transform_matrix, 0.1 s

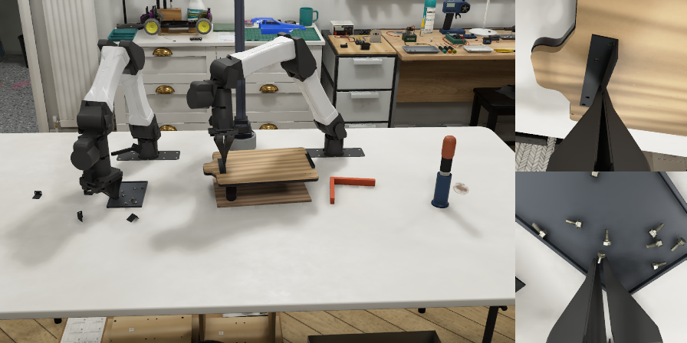R 353 -359 15, -1 1 -100, 54 84 0, 6. L 319 -55 102, 40 4 -92, -9 100 1, 0. Camera 1876 -40 835, -90 5 -44, 5 100 0
right matrix: -0.845 0.535 -0.006 0.353 0.535 0.845 0.009 -0.359 0.009 0.004 -1.000 0.015; gripper: 0.006
left matrix: -0.913 -0.088 0.398 0.319 -0.076 0.996 0.045 -0.055 -0.401 0.010 -0.916 0.102; gripper: 0.000

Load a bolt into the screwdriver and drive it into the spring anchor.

right matrix: -0.845 0.535 -0.010 0.352 0.535 0.845 0.010 -0.359 0.014 0.003 -1.000 0.015
left matrix: -0.913 -0.087 0.398 0.319 -0.076 0.996 0.043 -0.055 -0.400 0.008 -0.916 0.102
